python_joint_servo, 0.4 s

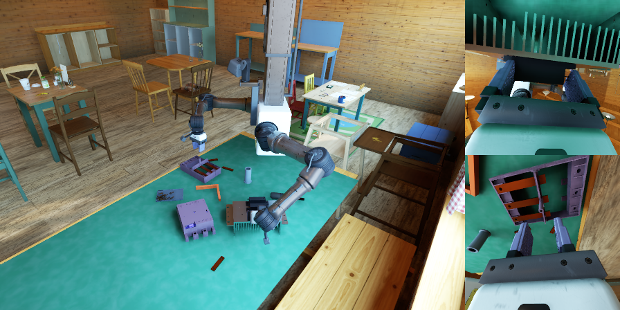R joints 92 8 -89 100 92 -90 -138, 435 72 174, 1 0 -100, 77 -64 0, 40. L joints 67 126 -102 100 145 -87 47, 96 584 119, 7 -79 -61, 100 6 4, 88. Torso joints 228. Base. Camera 203 1525 1024, 2 -85 -53, -100 -2 0
right.servo_j([1.612, 0.139, -1.558, 1.748, 1.610, -1.579, -2.404])
right.gripper.move(0.040)
left.servo_j([1.172, 2.195, -1.788, 1.748, 2.537, -1.526, 0.827])
left.gripper.move(0.088)
torso.move(0.228)
base.move(0.000, 0.000, 0.000)

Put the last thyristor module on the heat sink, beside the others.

right.servo_j([1.613, 0.139, -1.558, 1.748, 1.611, -1.580, -2.405])
left.servo_j([1.170, 2.198, -1.785, 1.755, 2.529, -1.515, 0.830])
left.gripper.move(0.094)
